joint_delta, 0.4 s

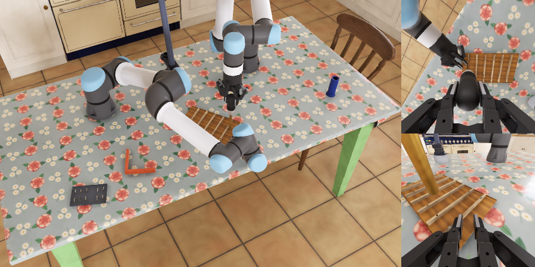R joints 24 72 26 39 58 17, 565 87 805, -88 19 -44, 21 98 0, 20. L joints 25 14 84 98 91 -27, 545 54 1043, 1 0 -100, -79 -62 -1, 36. Camera 1603 -564 2151, -62 28 -73, 42 91 -1

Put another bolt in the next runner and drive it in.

R450365710622550501489 L500499484481500500491
